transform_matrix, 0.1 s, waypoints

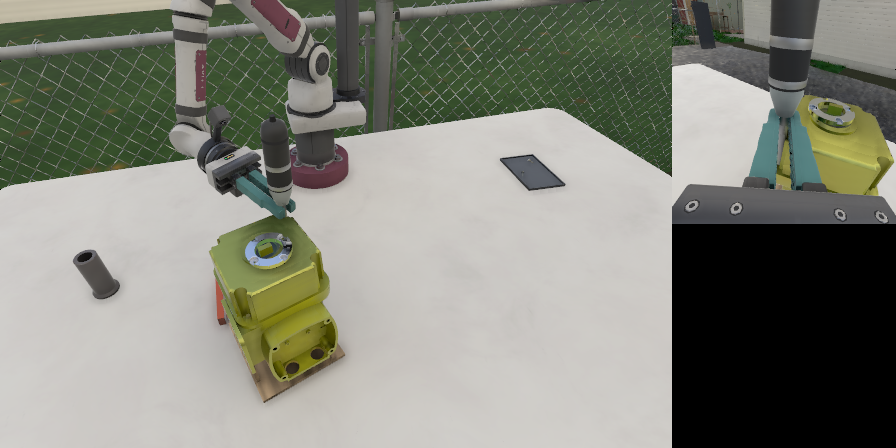R 413 -117 214, 82 55 -15, 56 -83 0, 10. Camera 866 -125 561, -74 15 -65, 22 97 -4
matrix: 0.126 0.560 0.819 0.413 0.088 -0.828 0.553 -0.117 0.988 0.002 -0.153 0.214; gripper: 0.010

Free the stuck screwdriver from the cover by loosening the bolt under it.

matrix: 0.123 0.562 0.818 0.413 0.081 -0.827 0.556 -0.117 0.989 -0.002 -0.147 0.213; gripper: 0.000
